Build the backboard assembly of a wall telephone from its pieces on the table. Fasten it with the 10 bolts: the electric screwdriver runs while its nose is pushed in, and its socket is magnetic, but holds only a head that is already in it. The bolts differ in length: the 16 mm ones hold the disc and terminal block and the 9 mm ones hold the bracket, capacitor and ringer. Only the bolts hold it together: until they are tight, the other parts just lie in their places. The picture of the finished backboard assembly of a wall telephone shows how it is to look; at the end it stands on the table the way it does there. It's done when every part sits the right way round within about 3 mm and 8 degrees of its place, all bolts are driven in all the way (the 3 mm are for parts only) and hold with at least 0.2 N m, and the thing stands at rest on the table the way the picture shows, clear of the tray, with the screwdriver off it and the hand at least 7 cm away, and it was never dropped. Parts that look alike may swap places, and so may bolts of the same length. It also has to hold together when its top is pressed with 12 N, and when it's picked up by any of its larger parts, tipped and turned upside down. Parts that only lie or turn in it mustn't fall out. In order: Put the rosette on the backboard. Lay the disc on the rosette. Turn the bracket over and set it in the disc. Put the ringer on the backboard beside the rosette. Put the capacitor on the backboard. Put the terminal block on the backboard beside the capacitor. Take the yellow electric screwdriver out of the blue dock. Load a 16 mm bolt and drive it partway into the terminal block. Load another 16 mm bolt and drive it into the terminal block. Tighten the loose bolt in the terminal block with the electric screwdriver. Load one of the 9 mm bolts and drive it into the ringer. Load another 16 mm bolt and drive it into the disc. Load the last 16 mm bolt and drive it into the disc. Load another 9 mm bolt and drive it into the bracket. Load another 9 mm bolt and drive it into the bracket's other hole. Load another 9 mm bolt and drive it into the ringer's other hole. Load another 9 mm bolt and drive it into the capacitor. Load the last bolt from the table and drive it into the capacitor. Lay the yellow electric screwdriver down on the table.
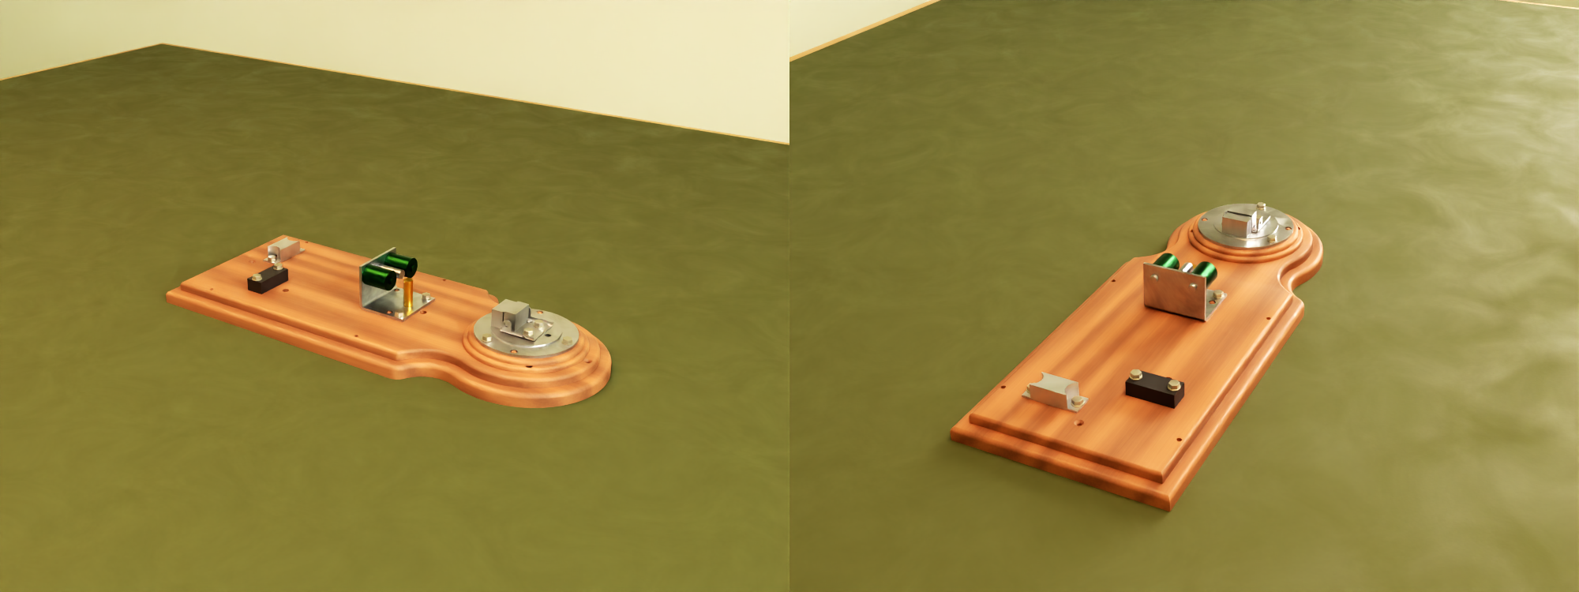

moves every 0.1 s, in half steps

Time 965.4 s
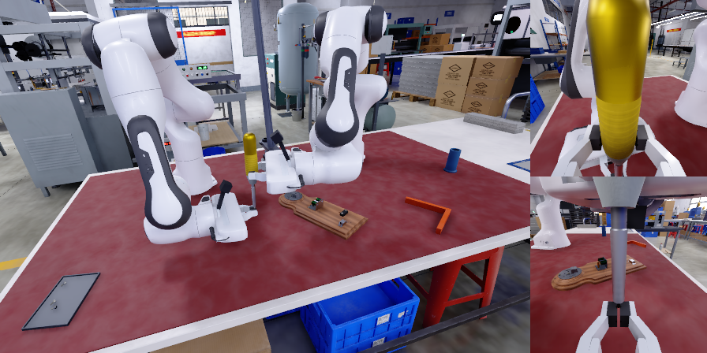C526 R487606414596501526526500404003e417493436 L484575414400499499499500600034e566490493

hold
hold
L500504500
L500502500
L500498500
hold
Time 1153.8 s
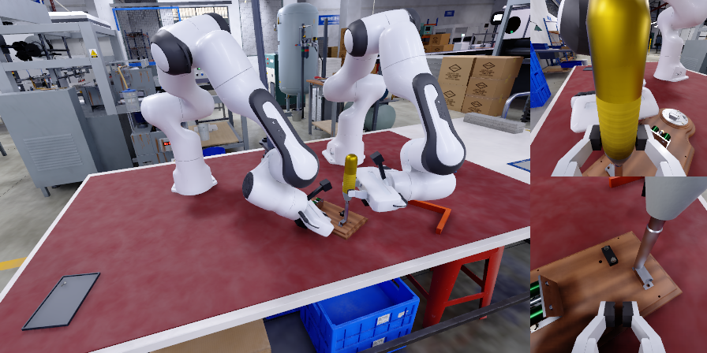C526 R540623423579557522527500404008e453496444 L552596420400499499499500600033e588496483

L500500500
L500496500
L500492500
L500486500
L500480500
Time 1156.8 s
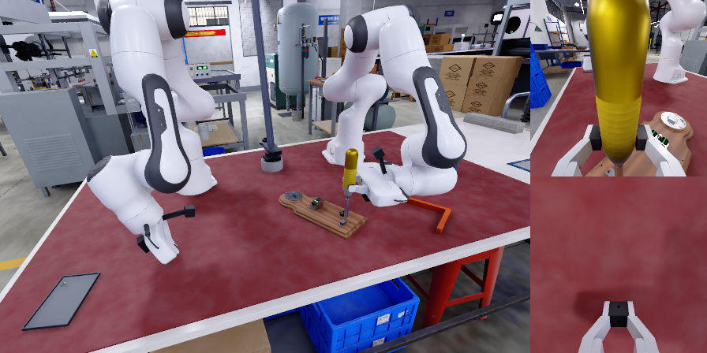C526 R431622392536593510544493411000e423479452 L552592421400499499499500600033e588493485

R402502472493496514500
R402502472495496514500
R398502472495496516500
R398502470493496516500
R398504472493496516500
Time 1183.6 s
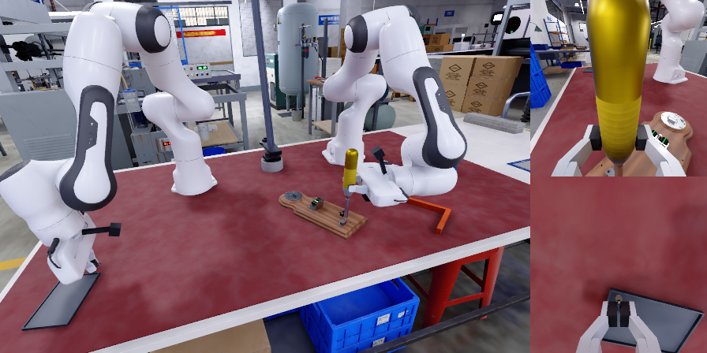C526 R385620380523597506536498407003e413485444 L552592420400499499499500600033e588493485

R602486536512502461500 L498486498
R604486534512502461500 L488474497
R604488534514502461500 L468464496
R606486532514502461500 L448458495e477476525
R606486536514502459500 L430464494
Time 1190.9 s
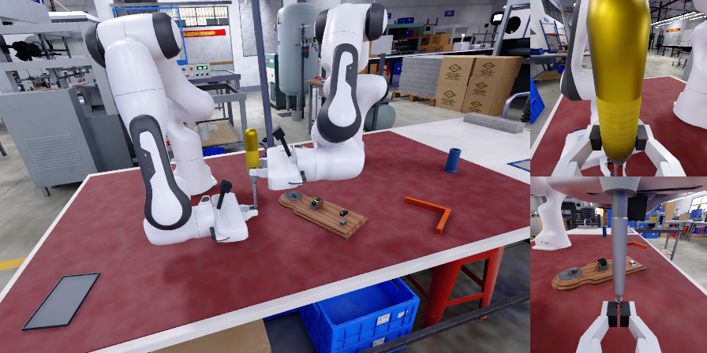C526 R487605414596500527527500404003e419493436 L485572414400499499499500600033e567489494

L500510500
R500500500502500500509 L500510500
L500508500
R500498500500500500500 L500504500
L500500500
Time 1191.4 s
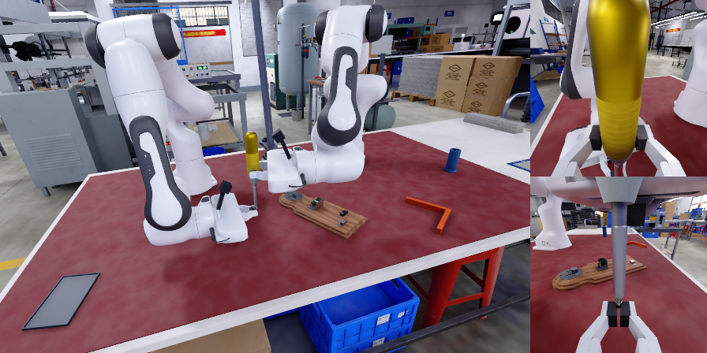C526 R487606414596500527527501404003e419493436 L485574414400499499499500600033e566490493

R502496500 L500496500
L498494500
L496494500
L494498500
L494502500
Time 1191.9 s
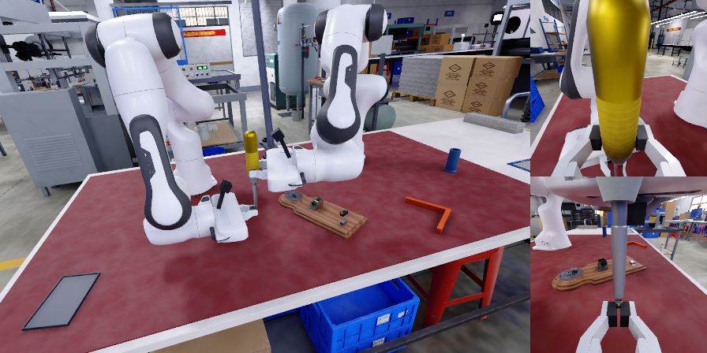C526 R487605414596500527527500404003e419493436 L485573414400500499499500600033e566489494

L496506500
L498508500
L498508500
L498508500
L498508500
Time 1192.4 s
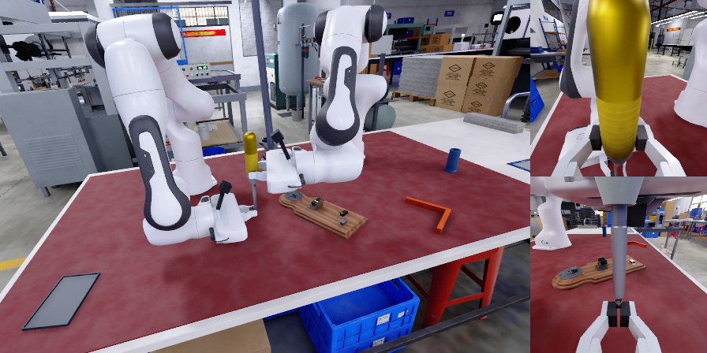C526 R486606413596500527527500404003e419493436 L484574413400500499499500600033e566490493

L498508500
hold
hold
L500506502
L500502502
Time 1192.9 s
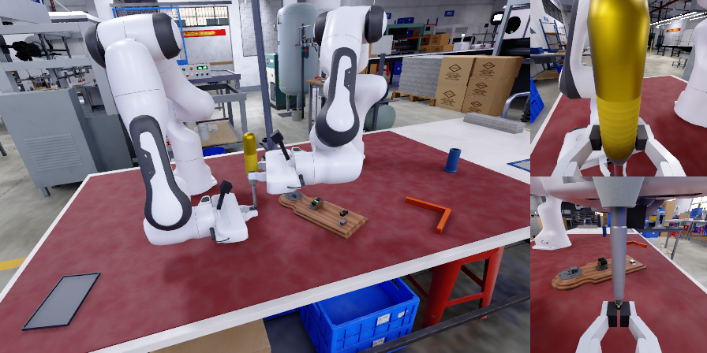C526 R487606414596500527527500404003e419493436 L484574413400499499499499600033e566490493

L500502500
hold
hold
L502504502
hold
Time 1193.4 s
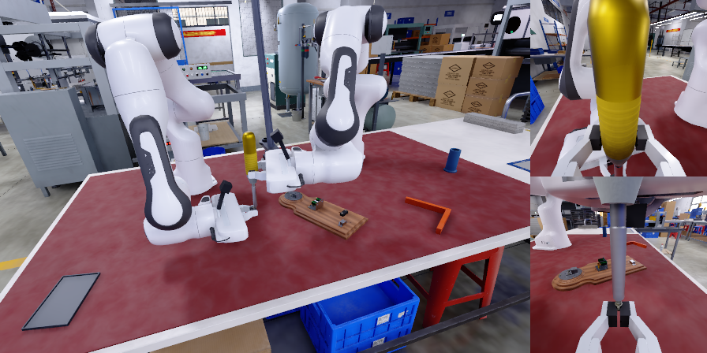C526 R487606414596500527527500404003e419493436 L484574414400499499499500600033e566490493

hold
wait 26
L500502500
L500500500
L500496500
L502492500
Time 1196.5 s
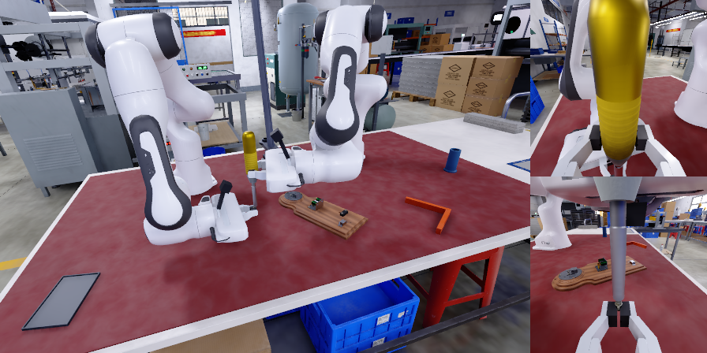C526 R487606414596500527527500404003e419493436 L484573414400499499499500600033e566490493

L504488500
L504484500
L502486500
L500492500
hold
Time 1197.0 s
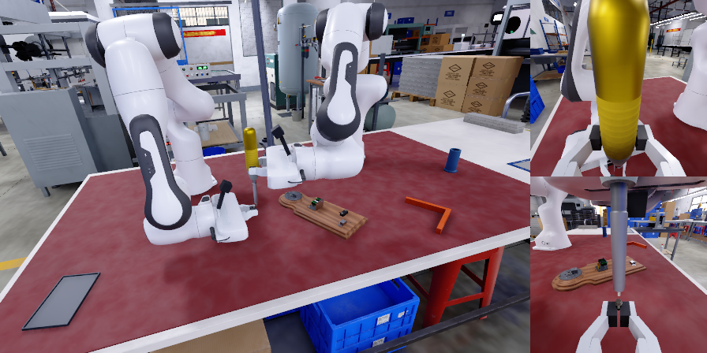C526 R487605414596500527527500404003e419493436 L484571414400499499499500600033e567488495

hold
hold
hold
hold
hold
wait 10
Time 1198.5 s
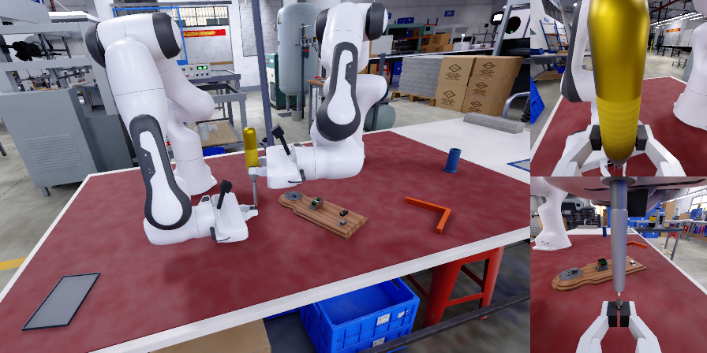C526 R487605414596500527527500404003e419493436 L484571414400499499499500600033e567488495

hold
hold
hold
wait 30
L500500500
L500502500
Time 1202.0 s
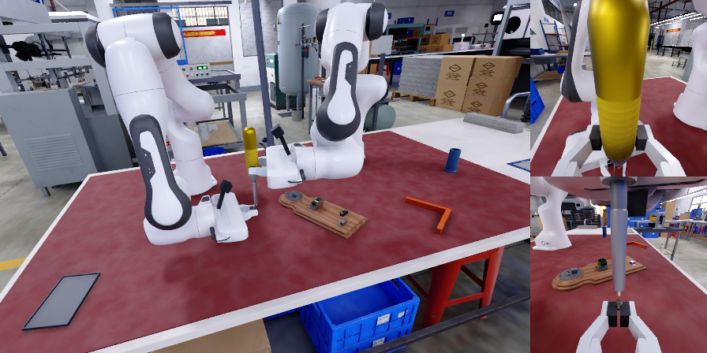C526 R487605414596500527527500404003e419493436 L484571414400499499499500600033e567488495

L498506500
L498508500
L498510500
L500512500
L500510500
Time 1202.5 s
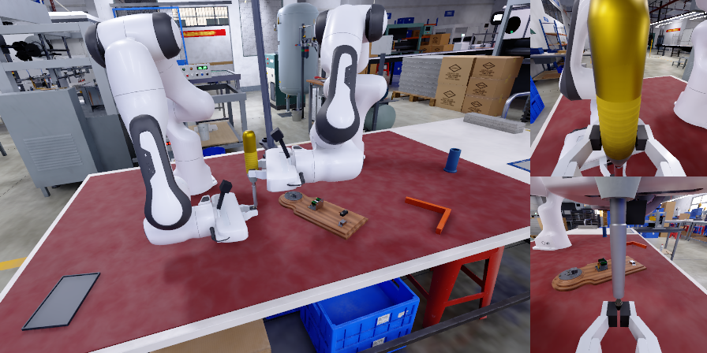C526 R487605414596500527527500404003e419493436 L484573414400499499499500600033e566490493

L500504500
L500502500
L500498500
L498496500e492498504
L496492498
L494494498
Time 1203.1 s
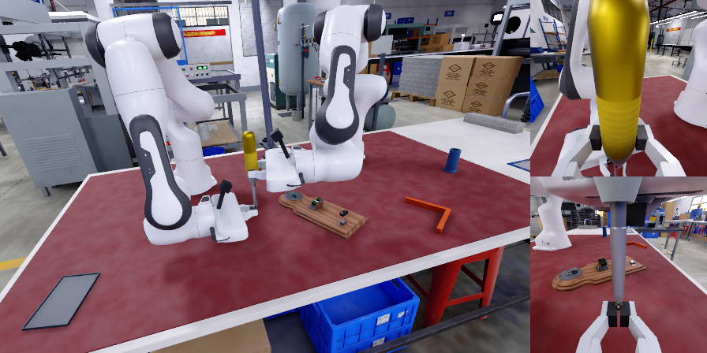C526 R487605414596500527527500404003e419493436 L484573414400500499499500600033e565490494

L494496498
L494502498
L496504498
L498506500
L500506500
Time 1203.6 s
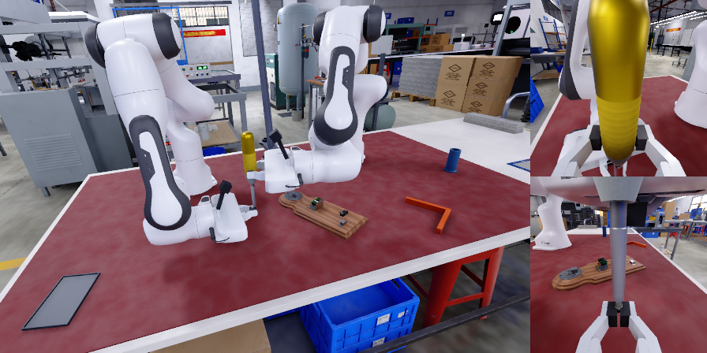C526 R486606414596500527527500404003e419493436 L483574413400500499499500600033e565490494

L500508500
L500510500500500502500
L498510500
hold
hold
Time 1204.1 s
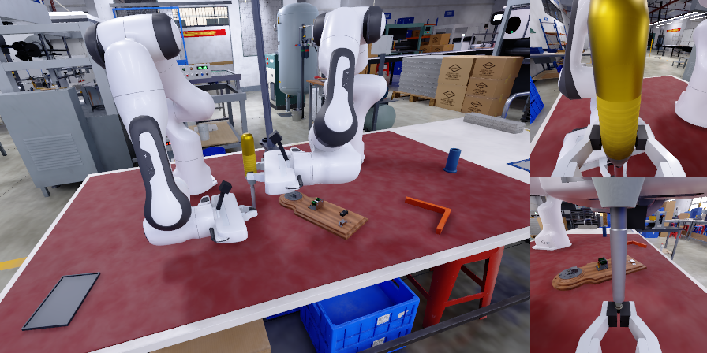C526 R486606414596500527527500404003e419493436 L483575413400499499499499600033e565491493

L500504500
L500502500
R502496500500500500509 L500502500
hold
hold
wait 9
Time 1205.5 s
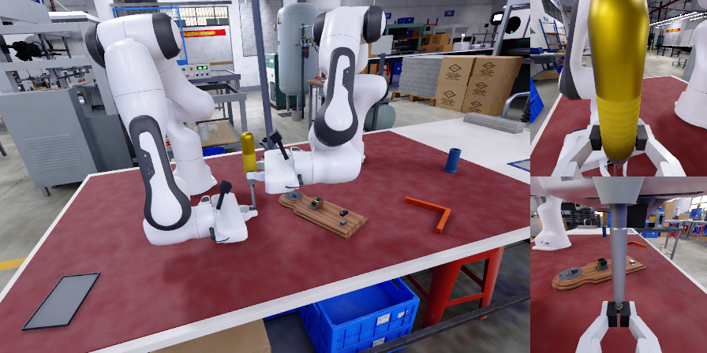C526 R487606414596500527527500404003e419493436 L483574413400499499499499600033e565490493

hold
L500504500
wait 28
L500502500
L500498500
L500494500
L500490502
L502486502
L502486500500500502500
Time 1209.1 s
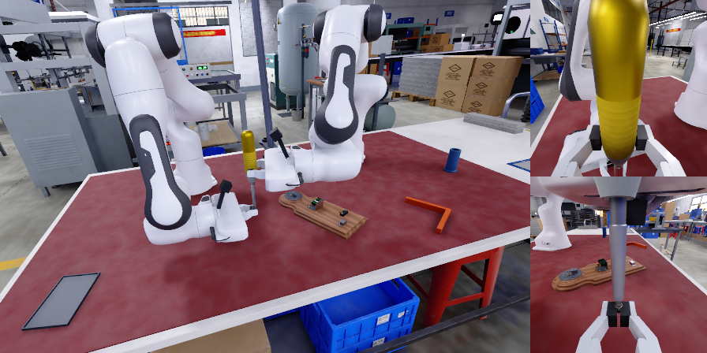C526 R487605414596500527527500404003e419492436 L483572413400499499499500600033e566489494

L502490500
L502494500
hold
hold
hold
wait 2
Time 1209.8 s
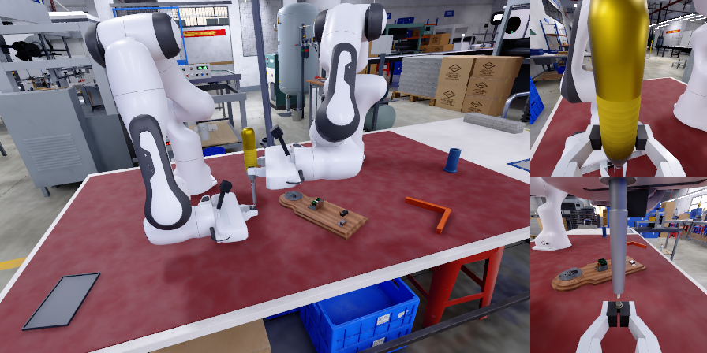C526 R487605414596500527527500404003e419493436 L484571413400498499499499600033e566489494

hold
hold
hold
hold
hold
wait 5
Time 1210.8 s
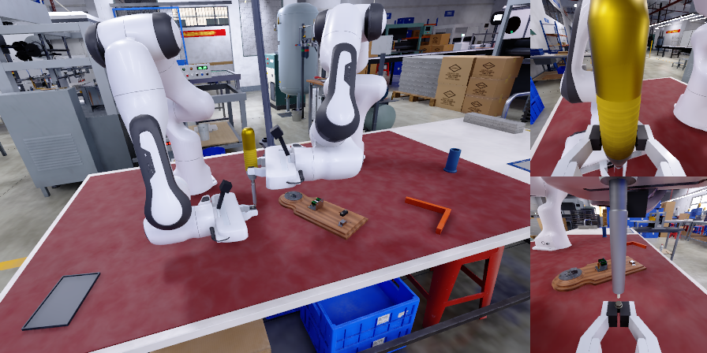C526 R487605414596500527527500404003e419493436 L484571413400498499499499600033e566489494

hold
hold
hold
hold
hold
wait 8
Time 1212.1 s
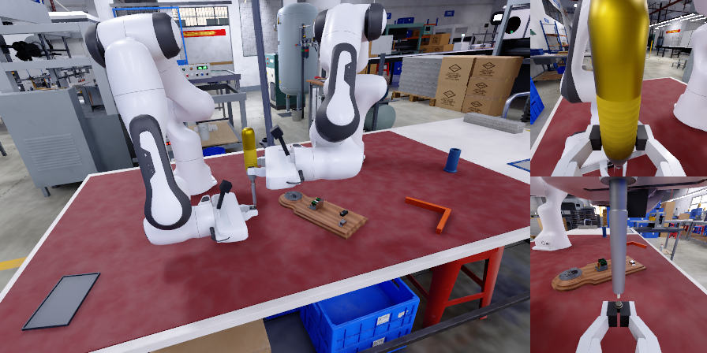C526 R487605414596500527527500404003e419493436 L484571413400498499499499600033e566489494

hold
hold
hold
hold
hold
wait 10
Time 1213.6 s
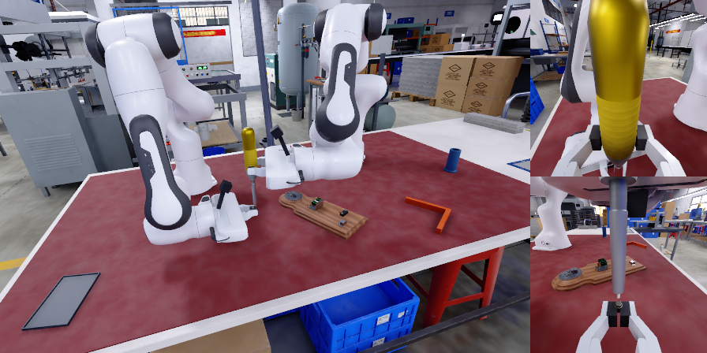C526 R487605414596500527527500404003e419493436 L484571413400498499499499600033e566489494

hold
hold
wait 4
L498500500
L498502498
L496506498
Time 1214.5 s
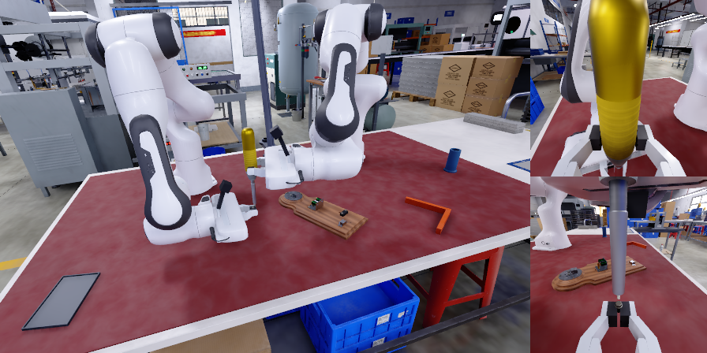C526 R487605414596500527527500404003e419493436 L483571413400498499499499600033e566489494

L498508500
L498508500
L500510500
L500512500
L500510502
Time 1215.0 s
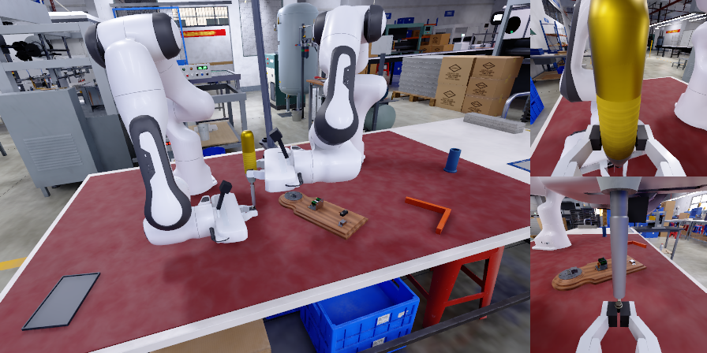C526 R487606414596500527527501404003e419493436 L483573413400498499499499600033e566490493

hold
L500502500
L500500500
L498498500
L496502500
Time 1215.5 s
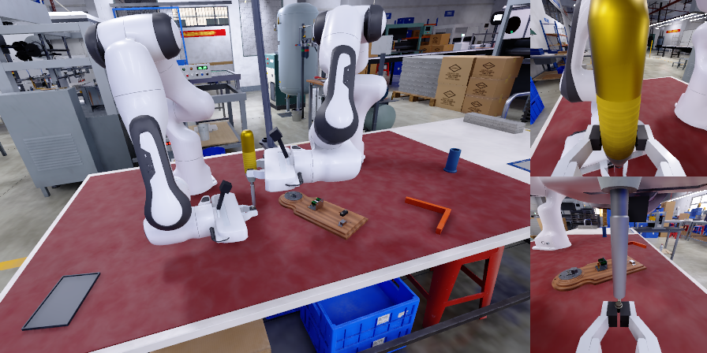C526 R487606414596500527527500404003e419493436 L483572413400499499499499600033e566490494

L494504500
L494508500
L496510500
L498510500
L498512500
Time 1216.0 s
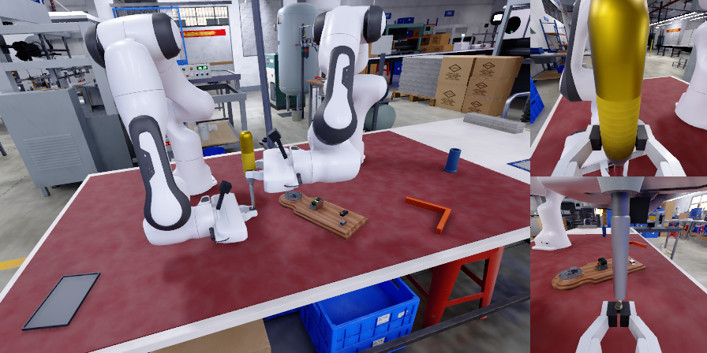C526 R486606413596500527527500404003e419493436 L482573413400499499499499600033e565490493

L498512502
L498514502
L500514502
hold
hold
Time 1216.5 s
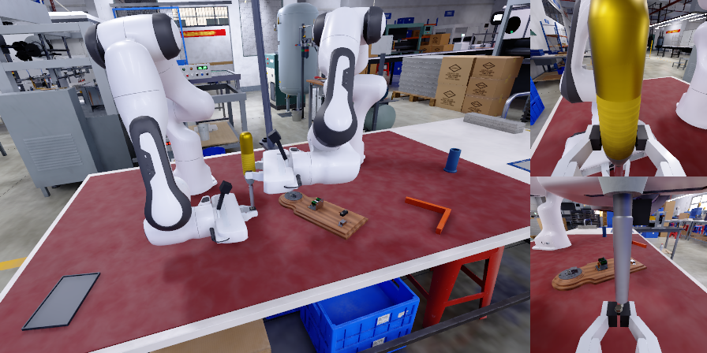C526 R487606414596500527527501404003e419493436 L482574412400498499499500600033e565491493

L500512504
L500510504
L500508504
hold
L500508502
